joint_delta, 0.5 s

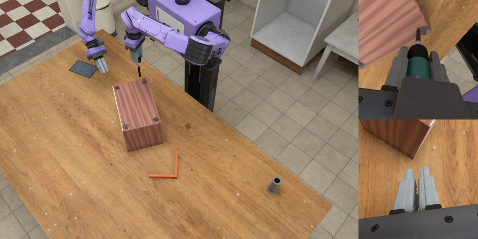R joints 117 71 48 122 -47 -46 113, 443 -162 963, 13 64 -75, 92 20 33, 9. L joints 126 26 82 116 -27 -101 51, 344 16 1115, 1 0 -100, -92 -40 -1, 31. Torso joints 772. Base. Camera 929 951 2122, -39 -44 -81, -74 67 0

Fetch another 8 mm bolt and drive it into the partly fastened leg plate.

R540612426499306318406501 L481515502566467529523469 B500500500
